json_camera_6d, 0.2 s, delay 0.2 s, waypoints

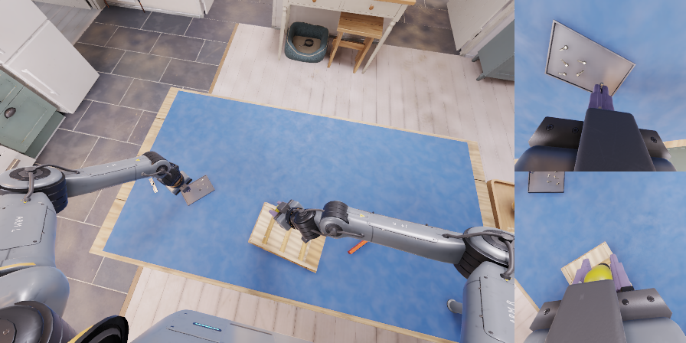R 76 147 756, -36 -2 93, 70 -66 25, 36. L -337 80 924, -1 33 94, -66 70 -25, 2. Base. Camera 933, 0 -36 -93
{"right": {"position": [0.076, 0.147, 0.756], "rotation": [-0.616, -0.747, -0.250, 0.703, -0.665, 0.253], "gripper": 0.036}, "left": {"position": [-0.337, 0.080, 0.924], "rotation": [0.748, 0.630, -0.208, -0.664, 0.704, -0.253], "gripper": 0.002}, "base": [0.000, 0.000, 0.000]}

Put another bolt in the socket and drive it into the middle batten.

{"right": {"position": [0.077, 0.149, 0.759], "rotation": [-0.621, -0.746, -0.241, 0.704, -0.666, 0.245], "gripper": 0.000}, "left": {"position": [-0.272, 0.100, 0.898], "rotation": [0.894, 0.413, -0.174, -0.444, 0.871, -0.211], "gripper": 0.000}, "base": [0.000, 0.001, 0.000]}
